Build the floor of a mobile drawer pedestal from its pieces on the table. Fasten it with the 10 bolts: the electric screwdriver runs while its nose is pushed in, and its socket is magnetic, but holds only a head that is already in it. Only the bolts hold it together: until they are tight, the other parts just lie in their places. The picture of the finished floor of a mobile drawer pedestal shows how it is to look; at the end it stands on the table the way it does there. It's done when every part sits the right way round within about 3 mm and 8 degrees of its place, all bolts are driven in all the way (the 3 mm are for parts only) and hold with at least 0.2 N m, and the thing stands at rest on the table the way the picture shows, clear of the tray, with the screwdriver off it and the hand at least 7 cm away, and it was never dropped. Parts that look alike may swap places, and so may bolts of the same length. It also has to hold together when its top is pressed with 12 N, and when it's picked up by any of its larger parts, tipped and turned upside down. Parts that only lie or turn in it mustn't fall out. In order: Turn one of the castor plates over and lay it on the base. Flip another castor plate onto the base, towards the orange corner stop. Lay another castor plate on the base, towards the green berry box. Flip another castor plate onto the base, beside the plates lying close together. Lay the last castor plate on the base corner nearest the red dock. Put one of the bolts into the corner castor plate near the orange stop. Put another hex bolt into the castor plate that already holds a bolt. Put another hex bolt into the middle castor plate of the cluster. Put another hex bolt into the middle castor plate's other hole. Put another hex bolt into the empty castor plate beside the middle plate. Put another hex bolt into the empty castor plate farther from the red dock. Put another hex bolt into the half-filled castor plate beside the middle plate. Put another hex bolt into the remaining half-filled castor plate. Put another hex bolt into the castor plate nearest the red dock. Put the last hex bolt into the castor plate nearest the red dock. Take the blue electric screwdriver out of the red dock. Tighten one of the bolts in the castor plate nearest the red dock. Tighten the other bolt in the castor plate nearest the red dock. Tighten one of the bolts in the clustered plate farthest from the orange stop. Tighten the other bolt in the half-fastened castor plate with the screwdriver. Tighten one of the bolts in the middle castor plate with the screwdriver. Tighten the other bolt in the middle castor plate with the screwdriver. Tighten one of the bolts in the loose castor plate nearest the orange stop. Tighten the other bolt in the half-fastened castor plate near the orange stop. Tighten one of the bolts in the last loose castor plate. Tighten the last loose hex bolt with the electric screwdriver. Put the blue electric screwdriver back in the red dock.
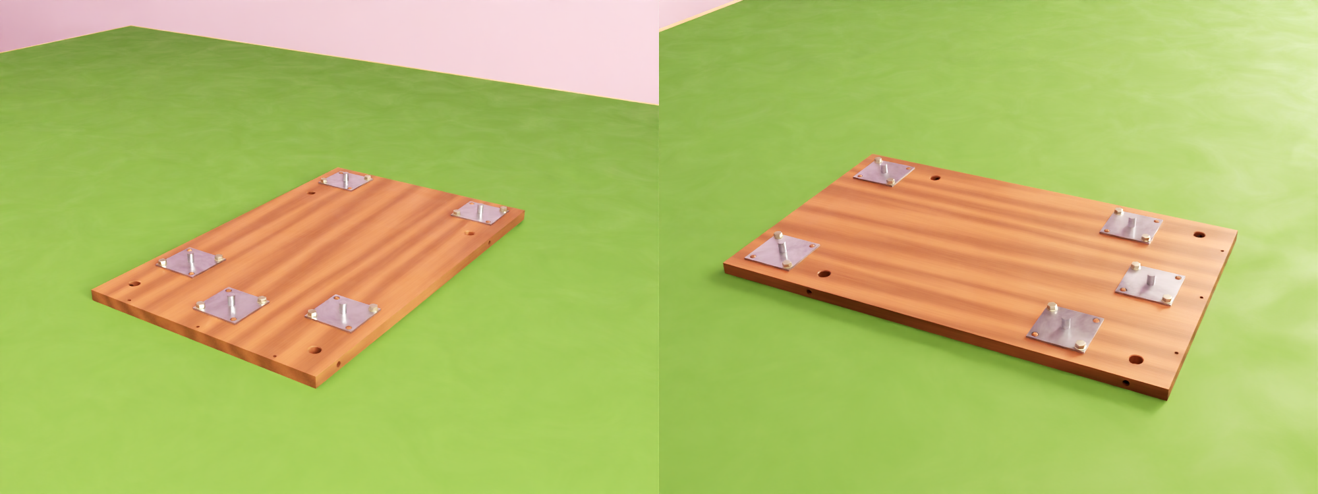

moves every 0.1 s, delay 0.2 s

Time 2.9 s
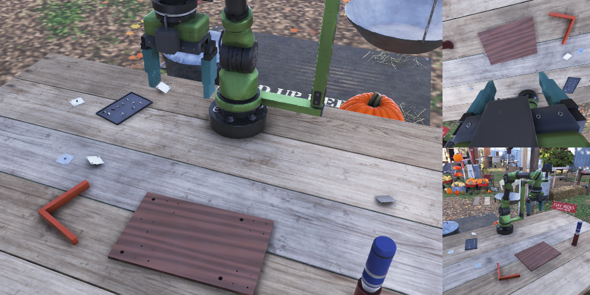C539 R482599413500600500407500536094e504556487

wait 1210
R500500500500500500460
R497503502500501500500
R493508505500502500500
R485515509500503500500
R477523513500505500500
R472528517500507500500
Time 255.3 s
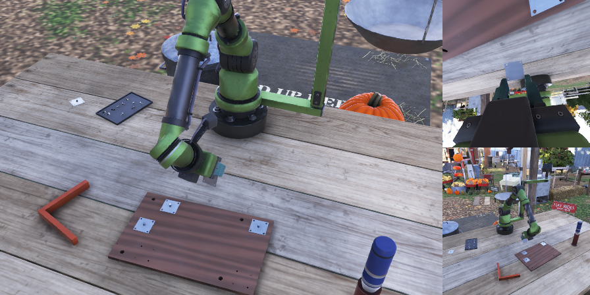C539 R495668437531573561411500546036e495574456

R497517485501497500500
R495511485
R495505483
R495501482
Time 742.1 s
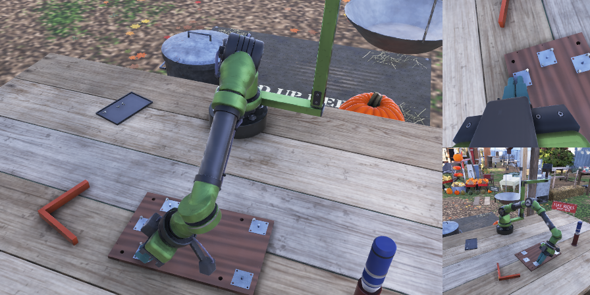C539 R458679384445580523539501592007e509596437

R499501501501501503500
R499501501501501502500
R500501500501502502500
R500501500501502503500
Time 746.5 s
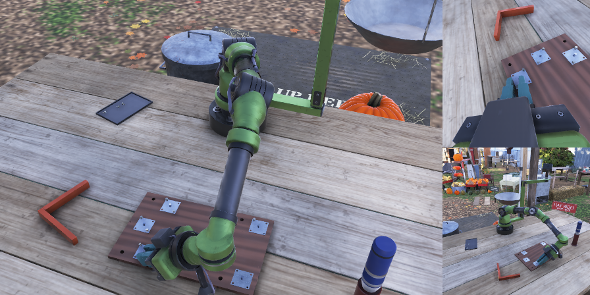C539 R459680385435564541554500584013e514614431

hold
hold
hold
hold
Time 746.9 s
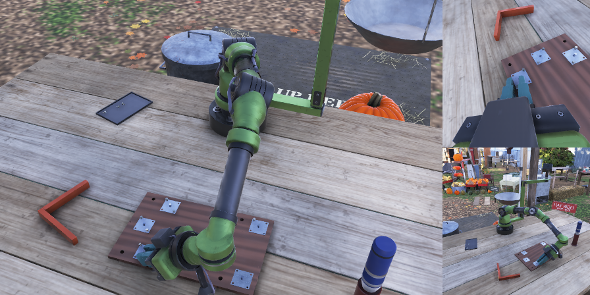C539 R459680385435564541554500584013e514614431

hold
hold
hold
hold
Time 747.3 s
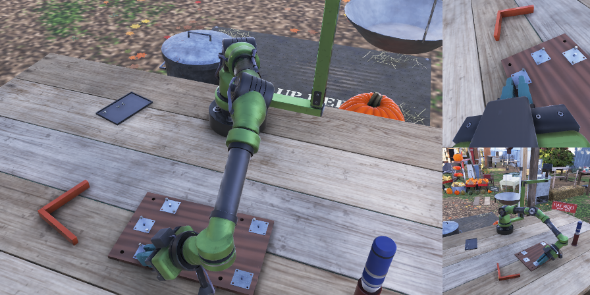C539 R459680385435564541554500584013e514614431

hold
hold
hold
hold
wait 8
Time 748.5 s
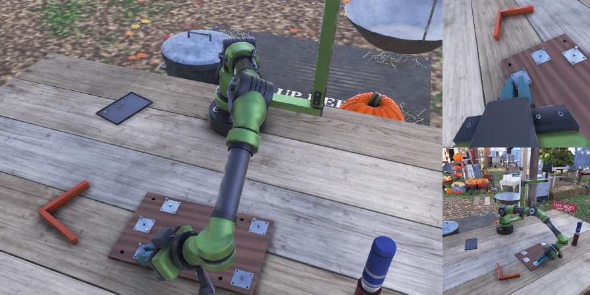C539 R459680385435564541554500584013e514614431

hold
hold
hold
hold
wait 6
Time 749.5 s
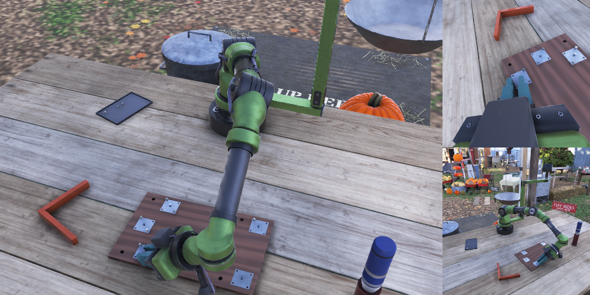C539 R459680385435564541554500584013e514614431

hold
hold
hold
hold
hold
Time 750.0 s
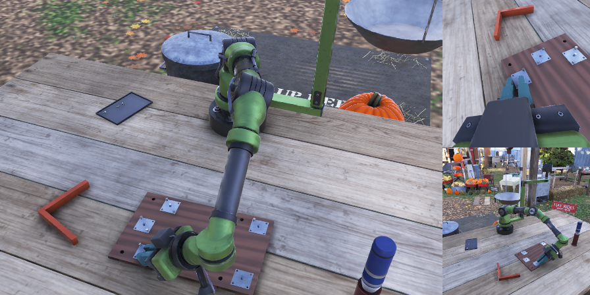C539 R459680385435564541554500584013e514614431

hold
hold
hold
hold
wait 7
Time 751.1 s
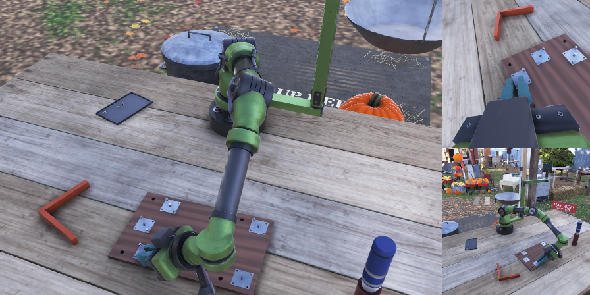C539 R459680385435564541554500584013e514614431

hold
hold
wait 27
R500498501
R500492501500500499503
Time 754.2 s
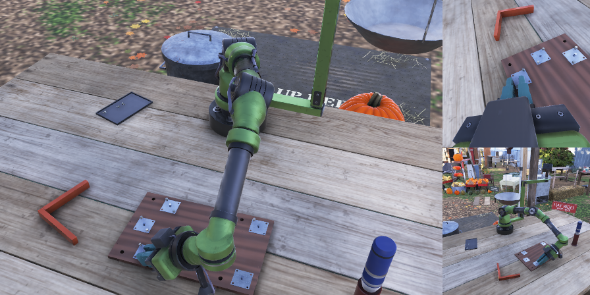C539 R459680385435564541554500584013e514614431

R497486507499504499500
R493484518498510498500
R489488531497515497495
R486494541496519496500
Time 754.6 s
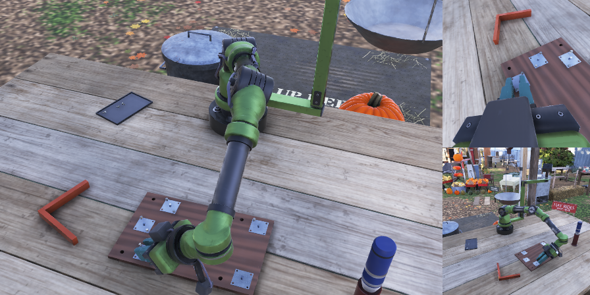C539 R458676387437565544557500582016e514611431

R484498547496521495500
R483500548495522495500
R484501547495522496500
R484501546495522497500
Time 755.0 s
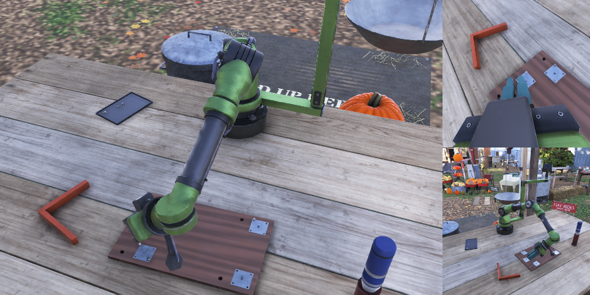C539 R452674405456571555578500563011e508599435

R485500546494522497500
R487499546494522497500
R487499546494521498500e479479519
R485500546494521499500
